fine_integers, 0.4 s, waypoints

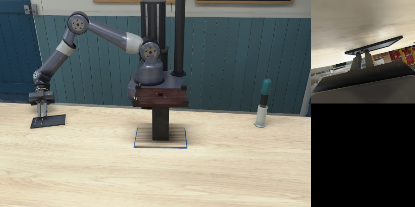R 377 -465 21, 78 28 -56, -34 94 0, 14. Base. Camera 1507 201 649, -90 -10 -43, -11 99 -1
37680,-46511,2102,-3674,21375,2014,1391,0,0,0

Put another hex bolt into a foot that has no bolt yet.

37787,-46572,1635,-3675,21347,2008,0,0,8,0
